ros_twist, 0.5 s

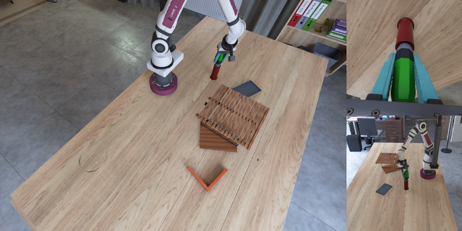R 223 238 132, -19 27 -94, -81 -58 0, 31. Camera 410 -489 725, -28 41 -87, 82 57 0

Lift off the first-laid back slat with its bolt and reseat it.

twist: {linear: {x: 0.001, y: -0.002, z: 0.003}, angular: {x: 0.00, y: 0.00, z: 0.00}}
gripper: {position: 0.056}
